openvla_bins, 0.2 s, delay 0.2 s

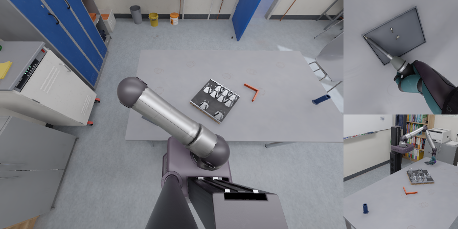R -48 -59 916, 83 18 53, -56 15 82, 0, tips 35 64 102, 20 38 68, 5 36 68, -9 32 64, -22 31 61. Base. Camera 838, 0 -41 -91

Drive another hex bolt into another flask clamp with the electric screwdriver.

128 129 128 128 128 128 0 128 128 128 128 128 128 128 128 128 128 128 128 128 128 128 128 128 128
